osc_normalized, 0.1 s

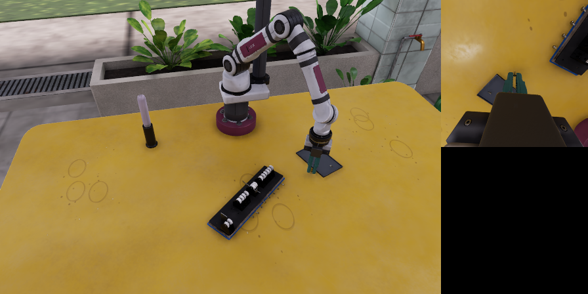R 354 194 40, 0 1 -100, -50 -87 -1, 6. Camera 1053 -237 860, -73 11 -68, 18 98 -2

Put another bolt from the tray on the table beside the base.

[0.001, -0.048, 0.004, -0.012, 0.004, -0.245, 0.90]
